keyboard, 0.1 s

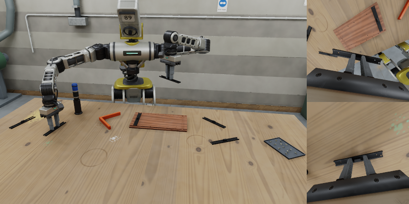R -522 603 1047, 0 100 0, -34 0 -94, 32. L 90 368 1180, 0 100 0, -65 0 76, 17. Base. Camera 623, 0 40 91, 100 -1 0

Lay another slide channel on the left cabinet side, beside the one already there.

R> f1 L> x17
